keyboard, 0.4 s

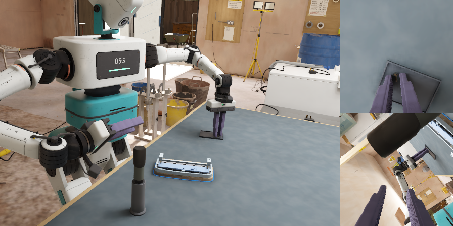R -86 330 831, 65 -2 76, -53 71 47, 39. L 263 546 1325, 0 100 0, -93 0 -36, 15. Base. Camera 566, 2 33 95, 100 -6 0

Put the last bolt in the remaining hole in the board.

L> f5 s1 x15
